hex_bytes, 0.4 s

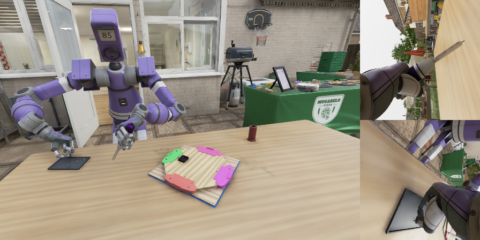R -560 438 671, 41 72 -56, 52 32 79, 0, tips 17 39 106, 19 50 107, 6 44 66, -10 42 59. L -192 311 536, 47 46 -76, 70 33 63, 0, tips 35 -63 102, 20 -36 70, 6 -35 69, -9 -32 63. Base. Camera 464, -1 36 93, 100 3 0

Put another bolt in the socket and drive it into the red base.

800800800800800800FFD800800800800800800800800800800800800510A7CA886BE6968ABFFF8008008008008008007EE80180B800800800800800800
